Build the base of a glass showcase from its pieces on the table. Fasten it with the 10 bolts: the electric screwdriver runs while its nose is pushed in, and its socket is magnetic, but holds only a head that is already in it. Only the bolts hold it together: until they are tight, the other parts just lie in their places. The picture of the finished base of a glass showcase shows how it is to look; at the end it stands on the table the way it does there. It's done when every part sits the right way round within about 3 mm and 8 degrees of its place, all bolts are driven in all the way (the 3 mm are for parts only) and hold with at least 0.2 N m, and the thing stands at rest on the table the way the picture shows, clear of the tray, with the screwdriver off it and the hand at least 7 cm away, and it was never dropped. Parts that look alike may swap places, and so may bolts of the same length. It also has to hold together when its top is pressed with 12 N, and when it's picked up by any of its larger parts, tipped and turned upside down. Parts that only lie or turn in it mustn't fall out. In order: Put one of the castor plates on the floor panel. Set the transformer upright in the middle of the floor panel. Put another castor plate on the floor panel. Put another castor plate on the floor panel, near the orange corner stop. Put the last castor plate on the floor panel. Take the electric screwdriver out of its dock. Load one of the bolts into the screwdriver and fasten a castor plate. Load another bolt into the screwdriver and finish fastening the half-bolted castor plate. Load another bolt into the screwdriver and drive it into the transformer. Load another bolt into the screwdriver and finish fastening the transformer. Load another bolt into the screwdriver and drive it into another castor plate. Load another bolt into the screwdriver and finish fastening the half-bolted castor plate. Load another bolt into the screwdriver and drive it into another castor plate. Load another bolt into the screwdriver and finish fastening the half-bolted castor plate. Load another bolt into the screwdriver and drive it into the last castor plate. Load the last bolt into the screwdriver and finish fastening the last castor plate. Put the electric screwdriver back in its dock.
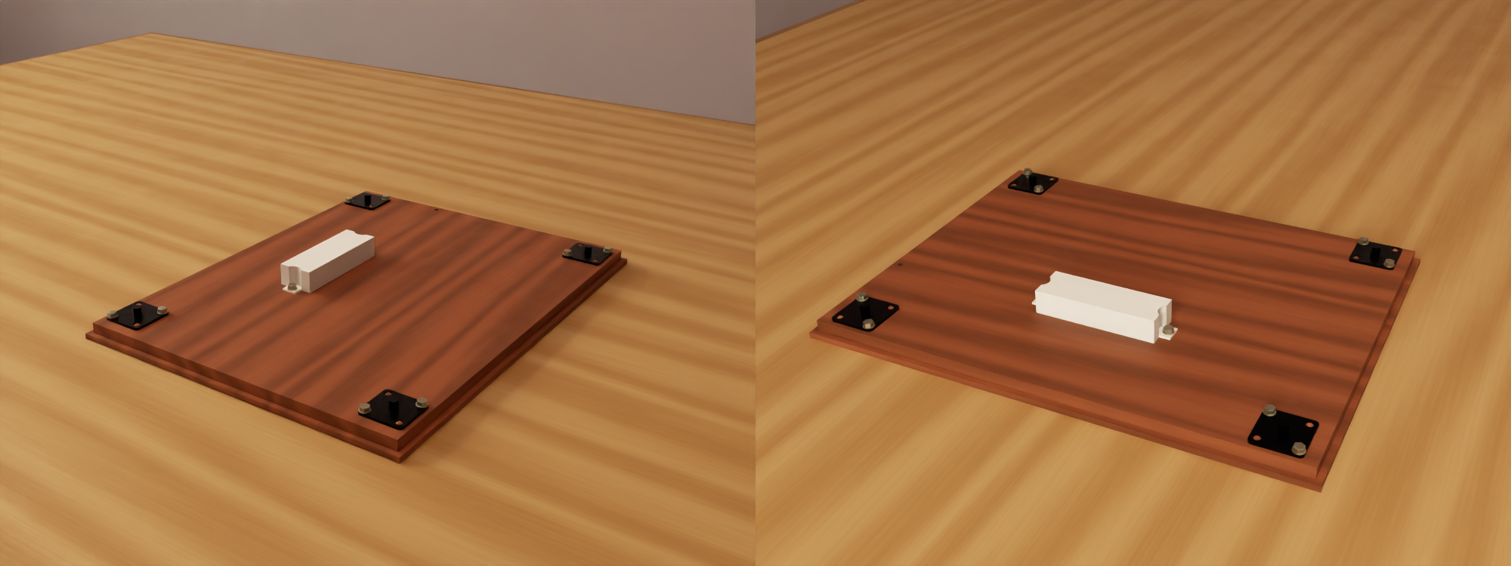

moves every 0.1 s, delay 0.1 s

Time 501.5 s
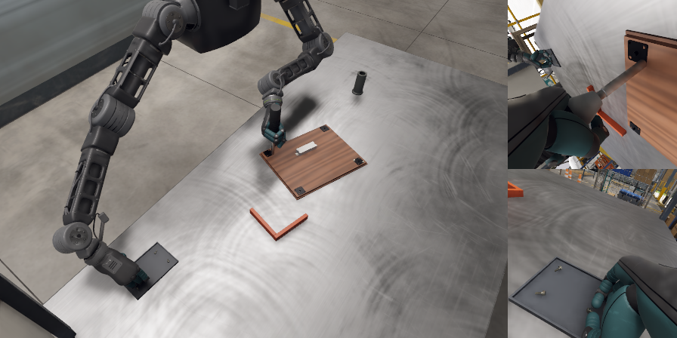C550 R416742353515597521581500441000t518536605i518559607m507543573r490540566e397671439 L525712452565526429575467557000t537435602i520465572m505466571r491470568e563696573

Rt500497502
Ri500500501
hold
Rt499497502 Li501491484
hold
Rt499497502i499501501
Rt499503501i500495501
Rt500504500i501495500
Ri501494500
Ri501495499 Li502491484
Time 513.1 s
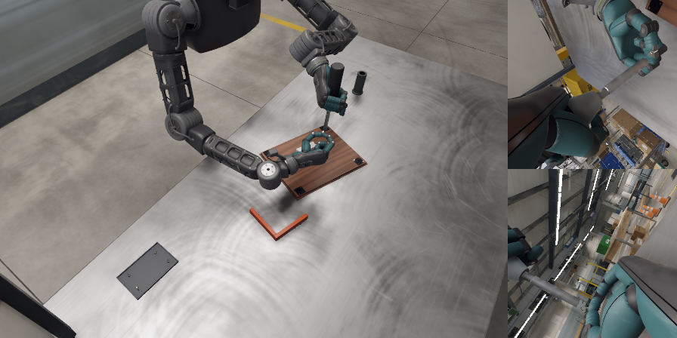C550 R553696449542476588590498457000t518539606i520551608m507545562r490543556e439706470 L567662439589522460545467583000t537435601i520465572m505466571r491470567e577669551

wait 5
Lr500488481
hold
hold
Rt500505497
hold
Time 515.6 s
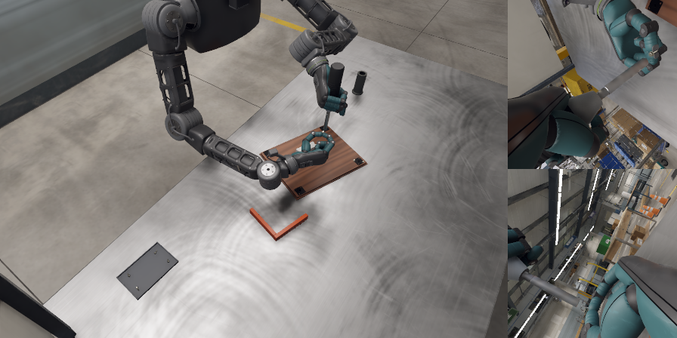C550 R553696449542476588590498457000t519539606i520551608m507545562r490543556e439706470 L567662439589522460545467583000t537435602i520465572m505466571r491470568e577669551

L503498509500478501500
L503498511501474501500
L502499508501478501500
L501499505500486500500
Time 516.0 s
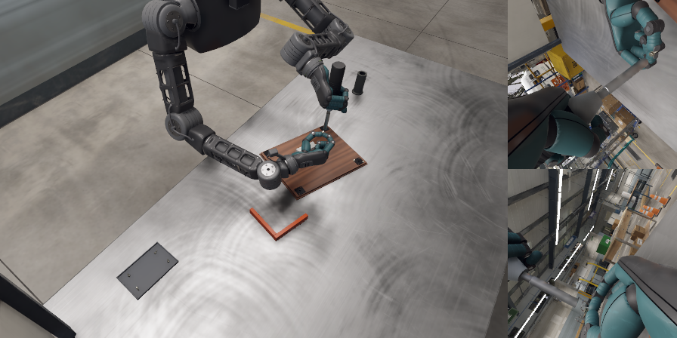C550 R553696449542476588590498457000t519539606i520551608m507545562r490543556e439706470 L569662444596523487520467592000t537435602i520465572m506466571r491470568e571669544

L501499503500493500500
hold
hold
L500499499
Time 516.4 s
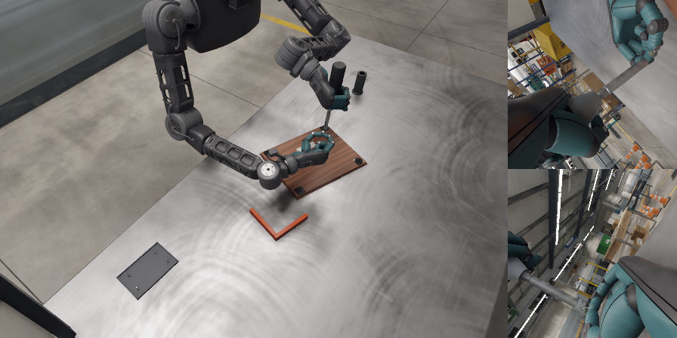C550 R553696449542476588590498457000t519539606i520551608m507545562r490543556e439706470 L569662446597522500508467594000t537435602i520465572m506466571r491470568e568668540

Lr498488480
hold
hold
hold
hold
Lr499488481
hold
hold
hold
hold
Lr500488481
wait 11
Lr499488480
hold
hold
hold
hold
hold
hold
hold
hold
hold
Lr499488481
Lt497494497
Rt499505497
hold
L499501500
Rt500505497 L498503500
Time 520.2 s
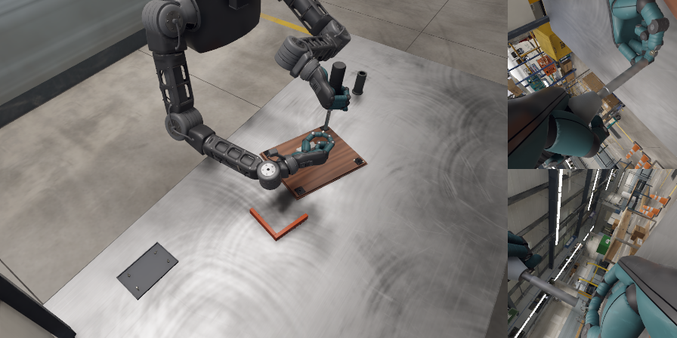C550 R553696449542476588590498457000t518539606i520551608m507545562r490543556e439706470 L569662446597522500508467594000t537435602i520465572m506466571r491470568e568668540

L498505500
L497505500
hold
L499501500
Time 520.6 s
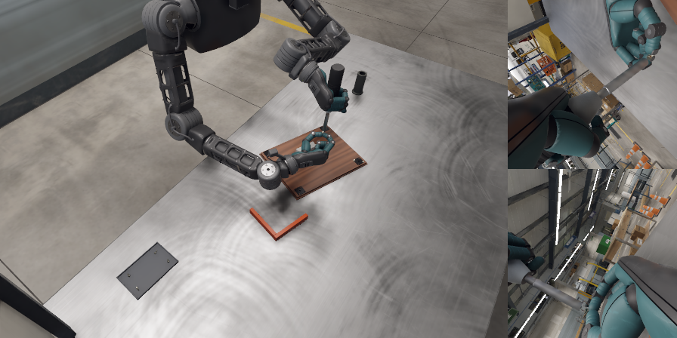C550 R553696449542476588590498457000t518539606i520551608m507545562r490543556e439706470 L568664446597522500508467594000t537435602i520465572m506466571r491470568e568669540

hold
hold
R500499500 L500499500
hold
hold
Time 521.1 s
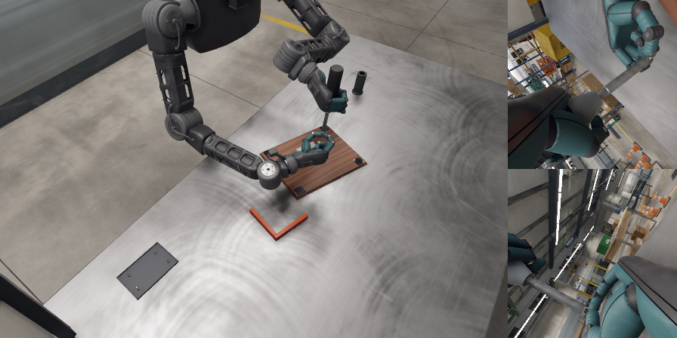C550 R553696449542476588590498457000t518539606i520551608m507545562r490543556e439706470 L568664446597522500508467594000t537435602i520465572m506466571r491470568e568669540

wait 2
L500501500
L500502500
hold
Ri500496498 L500501500
L500501500m500490482
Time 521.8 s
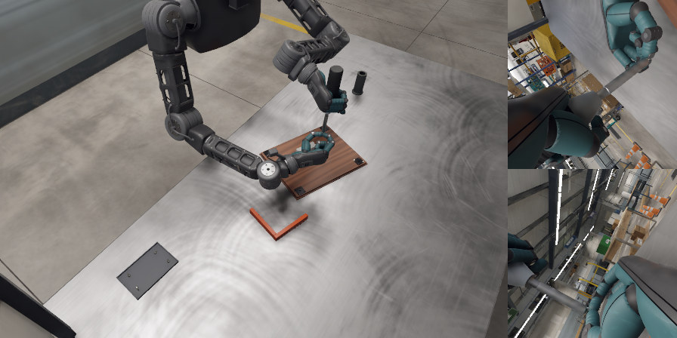C550 R553696449542476588590498457000t518539606i520551608m507545562r490543556e439706470 L568665446597522500508467594000t537435602i520465572m506466571r491470568e568670540

L500502500
Rt501505497
Lt497493496
hold
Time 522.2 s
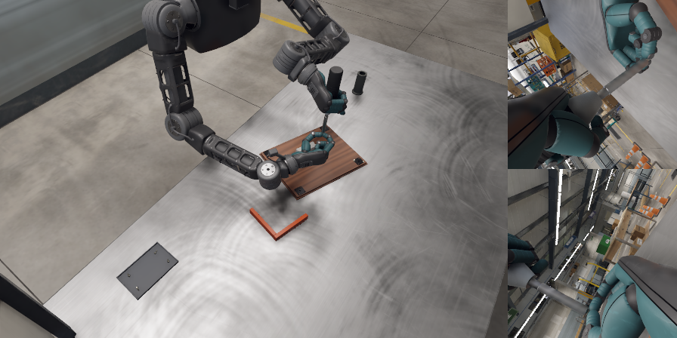C550 R553696449542476588590498457000t517539606i519552608m507545562r490543556e439706470 L568666446597523500508467594000t537435602i520465572m505466571r491470568e568670541

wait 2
Rt501504498
Ri501497498
R500501500t501503498m500500501
Rr500500501
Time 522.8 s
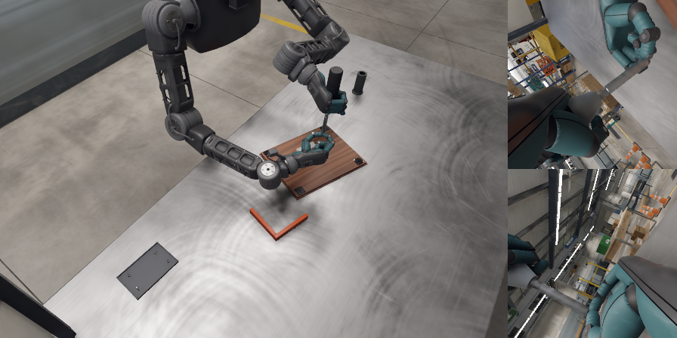C550 R553696449542476588590498457000t518539606i519551608m507545562r490543556e439706470 L568665446597522500508467594000t537435602i520465572m505466571r491470568e568670541

R501502500m500500502
R501503500i500498499
R501504500m500499501r500500501
R500506500m500499501
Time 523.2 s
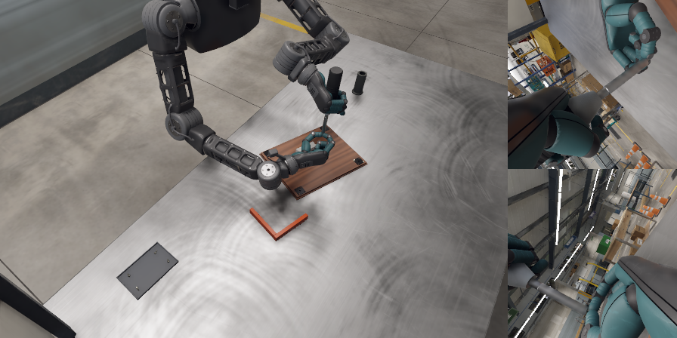C550 R553697449542476588590498457000t518539606i520551608m507545564r490543557e439706470 L568666446597522500508467594000t537435602i520465572m505466571r491470568e568670541

R500507500
R500506500i500498499r500499501
R500505499t499502499i500497498m500500501
R500503499
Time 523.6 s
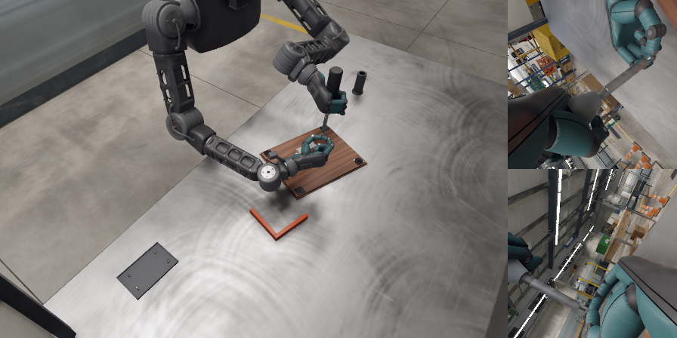C550 R553699449542476588590498457000t518540605i519551608m507544565r490542558e440706471 L568666446597522500508467594000t537435602i520465572m505466571r491470568e568670541

Lm501490482
hold
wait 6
Lt497494496
hold
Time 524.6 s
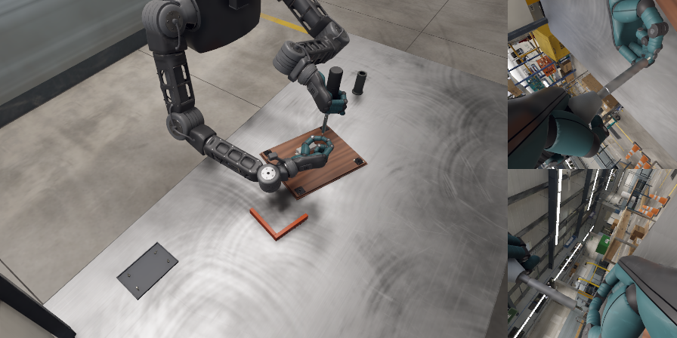C550 R553700449542476588590498457000t518540605i519551607m507544566r490542558e440706471 L568666446597522500508467594000t537435602i520465572m506466571r491470568e568670541

hold
hold
hold
hold
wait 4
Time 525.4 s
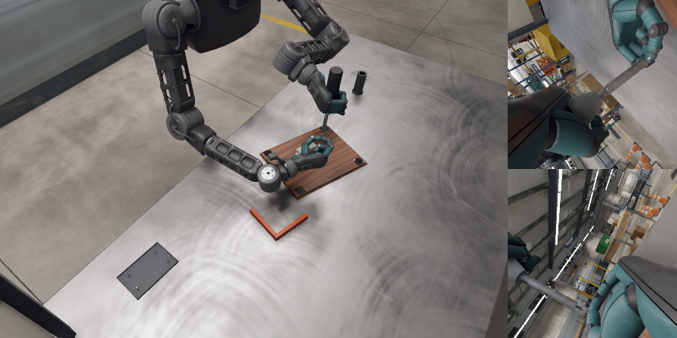C550 R553700449542476588590498457000t518540605i519551607m507544566r490542558e440706471 L568666446597522500508467594000t537434601i520465572m506466571r491470568e568670541

hold
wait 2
Lt497495497
hold
hold
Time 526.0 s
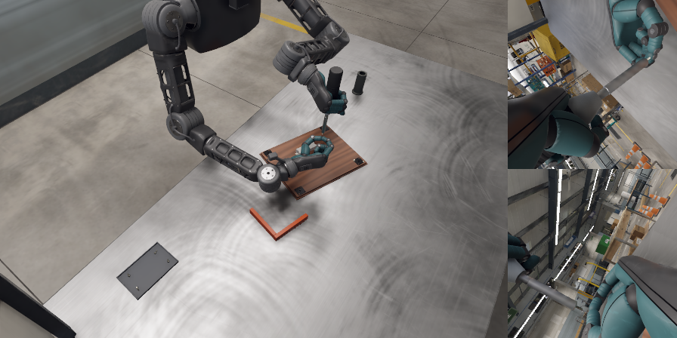C550 R553700449542476588590498457000t518540605i519551607m507544566r490542558e440706471 L568666446597522500508467594000t537435602i520465572m505466571r491470568e568670541

hold
Lt497495498
hold
Lm500490482
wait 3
R500501498
R498502495 L499499499500501501500
R495502490 L497499500500502501500
R491504485 L496499501500504501500
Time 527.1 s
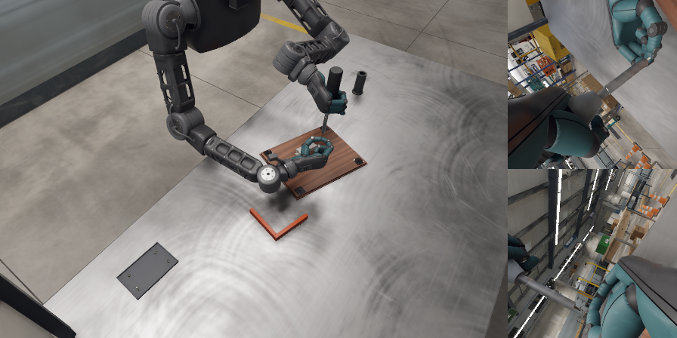C550 R553701448542476588590498457000t518540605i519551607m507544566r490542558e440706471 L568665446597522499508467594000t537435602i520465572m505466571r491470568e568670541

R485506480498503501500r500500501 L494501501500506501500e506500506
R478507477496507503500 L492503502500508501500t497494496
R468507475493511505500i500498499m500500501e464501499 L488504503500510501500
R459504473491516506500t500501500i500501500m500500502r500499503 L485506504500512501500
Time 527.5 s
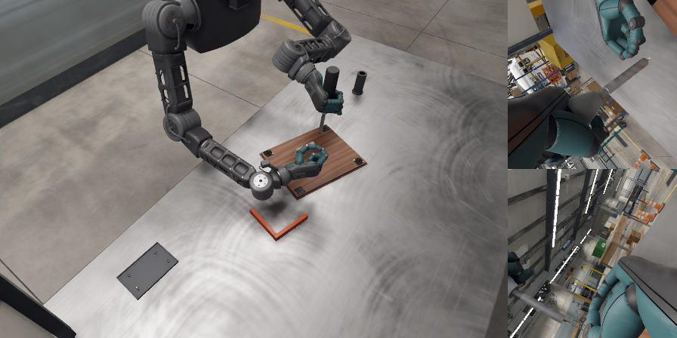C550 R547703441546479586588498452000t518540605i519551607m507544566r490542559e436705469 L565666446597522491516467593000t537435602i520465572m505466571r491470568e570670543

R453502472490519508500t500498501i499505500m500498505r500499505 L484507504500514501500
R451501474490520509500i499506500m499500507r500499506 L483509505500515502500
R451501475490521510500t500496501 L482509505500516502500
R452502476490521511500i500503500e444487514 L481511505500517501500
